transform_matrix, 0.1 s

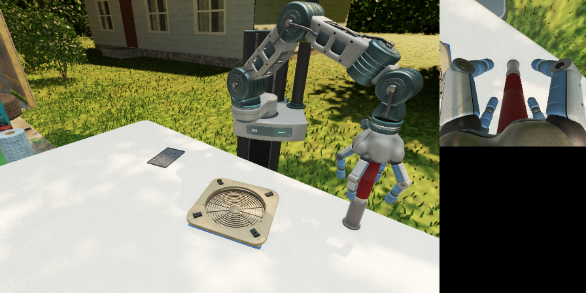R 500 298 141, 0 0 -100, 69 73 0, 105, tips 0 -62 157, 62 0 157, 0 62 157, -62 0 158. Base. Camera 1071 27 523, -87 -18 -47, -20 98 0
matrix: -0.728 0.685 0.001 0.500 0.685 0.728 -0.002 0.298 -0.002 -0.001 -1.000 0.141; gripper: 0.105; thumb: 0.000 -0.062 0.157; index: 0.062 0.000 0.157; middle: 0.000 0.062 0.157; ring: -0.062 0.000 0.158
base: 0.000 0.000 0.000

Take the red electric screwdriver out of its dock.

matrix: -0.728 0.686 0.000 0.500 0.686 0.728 -0.002 0.298 -0.001 -0.002 -1.000 0.141; gripper: 0.106; ring: -0.062 0.000 0.157
